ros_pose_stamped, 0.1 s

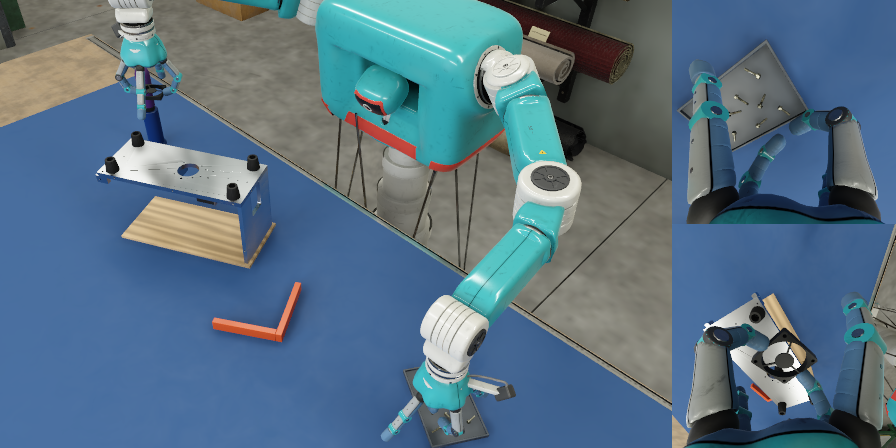R 533 -247 270, 0 -1 -100, -69 72 0, 44, tips 0 -28 111, 78 0 120, 0 28 111, -83 0 119. L 567 535 43, 0 0 -100, 33 95 0, 10, tips 0 17 110, 88 0 116, 0 -7 110, -88 0 115. Base. Camera 1055 799 910, -53 -53 -66, -71 70 1
right_pose: {position: {x: 0.5326, y: -0.2474, z: 0.2696}, orientation: {x: 0.371, y: -0.928, z: 0.003, w: 0.003}}
right_gripper: {position: 0.0435}
right_thumb: {thumb_x: 0.0000, thumb_y: -0.0284, thumb_z: 0.1114}
right_index: {index_x: 0.0784, index_y: 0.0000, index_z: 0.1201}
right_middle: {middle_x: 0.0000, middle_y: 0.0285, middle_z: 0.1114}
right_ring: {ring_x: -0.0826, ring_y: 0.0000, ring_z: 0.1191}
left_pose: {position: {x: 0.5673, y: 0.5351, z: 0.0430}, orientation: {x: -0.165, y: -0.986, z: 0.002, w: 0.001}}
left_gripper: {position: 0.0104}
left_thumb: {thumb_x: 0.0000, thumb_y: 0.0165, thumb_z: 0.1103}
left_index: {index_x: 0.0877, index_y: 0.0000, index_z: 0.1155}
left_middle: {middle_x: 0.0000, middle_y: -0.0072, middle_z: 0.1096}
left_ring: {ring_x: -0.0880, ring_y: 0.0000, ring_z: 0.1153}
base: {forward: 0.0000, left: 0.0000, turn_left: 0.000}

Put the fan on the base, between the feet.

right_pose: {position: {x: 0.5405, y: -0.2005, z: 0.2581}, orientation: {x: 0.322, y: -0.947, z: 0.001, w: 0.000}}
right_gripper: {position: 0.0287}
right_thumb: {thumb_x: 0.0000, thumb_y: -0.0247, thumb_z: 0.1100}
right_index: {index_x: 0.0785, index_y: 0.0000, index_z: 0.1200}
right_middle: {middle_x: 0.0000, middle_y: 0.0234, middle_z: 0.1095}
right_ring: {ring_x: -0.0863, ring_y: 0.0000, ring_z: 0.1163}
left_pose: {position: {x: 0.5673, y: 0.5352, z: 0.0431}, orientation: {x: -0.165, y: -0.986, z: 0.002, w: 0.001}}
left_index: {index_x: 0.0920, index_y: 0.0000, index_z: 0.1121}
left_middle: {middle_x: 0.0000, middle_y: -0.0079, middle_z: 0.1091}
left_ring: {ring_x: -0.0911, ring_y: 0.0000, ring_z: 0.1120}
